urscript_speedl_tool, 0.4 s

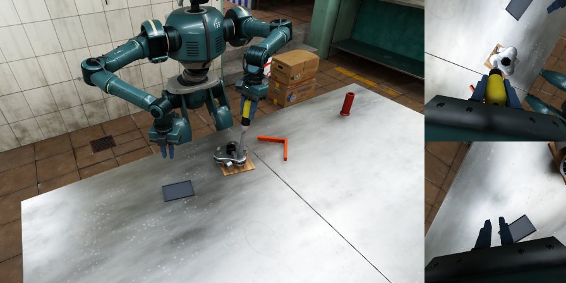R -191 713 832, 0 100 0, 98 0 -18, 17. L 111 559 873, -11 99 -9, -63 0 78, 33. Base. Camera 806, -2 62 79, 100 3 0

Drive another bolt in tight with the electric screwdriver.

speedl(in_tool([0.000, 0.000, 0.000, 0.00, 0.00, 0.00]), a=5) # right
rq_move(214) # right
speedl(in_tool([0.004, 0.000, 0.017, 0.00, 0.00, 0.00]), a=5) # left
rq_move(255) # left
set_base([0.000, 0.000, 0.000])
